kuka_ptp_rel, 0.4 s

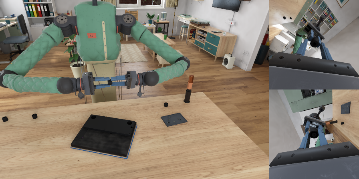R joints 53 41 -61 109 -41 33 -161, 723 36 328, 0 100 0, 1 0 -100, 28. L joints 47 48 -52 110 142 -42 47, 721 65 327, 1 -100 0, 50 0 87, 44. Torso joints 710. Base. Camera 1531 21 758, -84 17 -51, 19 98 1

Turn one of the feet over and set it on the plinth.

R: GRIP(0.0)
L: PTP_REL {A1 -0.10, A2 0.00, A3 0.11, A4 0.02, A5 0.13, A6 -0.04, A7 0.03}
L: GRIP(18.1)
